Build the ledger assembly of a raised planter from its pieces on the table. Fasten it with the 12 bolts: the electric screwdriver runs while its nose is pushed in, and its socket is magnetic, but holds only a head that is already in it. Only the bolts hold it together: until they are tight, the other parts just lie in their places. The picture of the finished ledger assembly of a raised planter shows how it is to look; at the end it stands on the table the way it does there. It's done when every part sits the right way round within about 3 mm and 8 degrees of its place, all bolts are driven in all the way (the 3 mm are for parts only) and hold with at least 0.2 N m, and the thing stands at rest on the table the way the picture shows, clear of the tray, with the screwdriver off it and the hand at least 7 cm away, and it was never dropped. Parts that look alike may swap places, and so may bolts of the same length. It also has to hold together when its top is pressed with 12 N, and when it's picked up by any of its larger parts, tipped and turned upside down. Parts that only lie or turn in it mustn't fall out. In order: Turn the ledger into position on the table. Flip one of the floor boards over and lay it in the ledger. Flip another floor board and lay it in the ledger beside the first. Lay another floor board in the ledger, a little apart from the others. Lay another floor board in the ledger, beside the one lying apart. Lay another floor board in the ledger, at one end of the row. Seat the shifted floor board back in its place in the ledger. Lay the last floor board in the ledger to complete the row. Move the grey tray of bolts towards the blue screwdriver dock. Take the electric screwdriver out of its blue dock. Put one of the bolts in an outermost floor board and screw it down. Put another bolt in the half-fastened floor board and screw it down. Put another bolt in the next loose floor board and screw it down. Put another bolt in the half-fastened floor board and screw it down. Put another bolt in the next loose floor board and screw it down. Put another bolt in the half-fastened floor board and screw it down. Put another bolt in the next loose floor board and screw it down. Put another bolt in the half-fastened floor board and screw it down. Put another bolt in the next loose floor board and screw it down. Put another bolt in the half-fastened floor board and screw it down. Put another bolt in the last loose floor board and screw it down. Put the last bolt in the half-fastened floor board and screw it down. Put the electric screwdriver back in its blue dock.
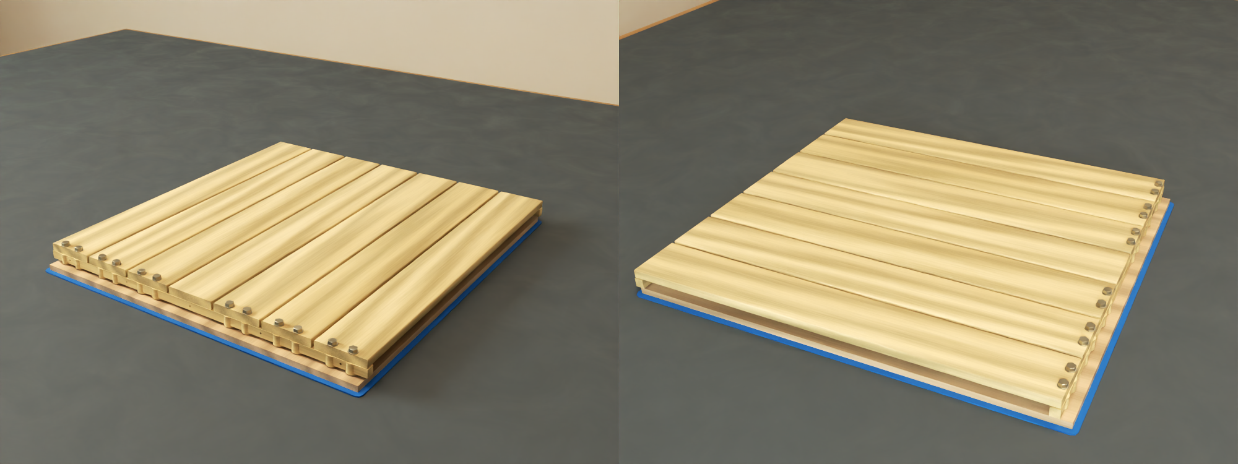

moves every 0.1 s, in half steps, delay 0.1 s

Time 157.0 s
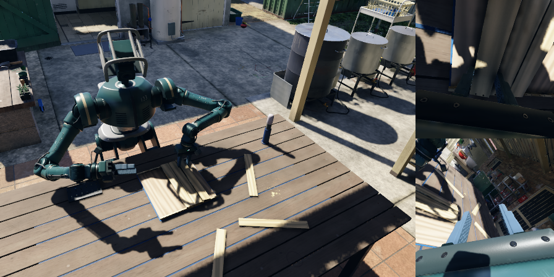C537 R441714474599500516508413451053e332748502 L485770542486599491414484451039e536721608

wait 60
L500500503499500502515
hold
L500500500500500500508
hold
hold
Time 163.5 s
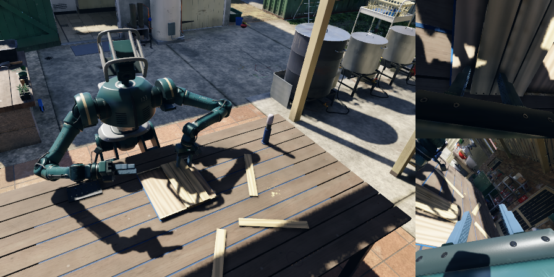C537 R441714474599500516508413451053e332748502 L485770543486599491414483451054e536721609

hold
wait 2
L500496500
L500490500
L502480501
L502466501
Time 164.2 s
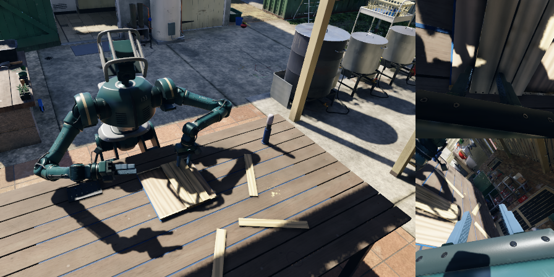C537 R441714474599500516508413451053e332748502 L485768543486599491414483451047e536720608

L500454500
L498448499
L498448499
L500458500
L500470500
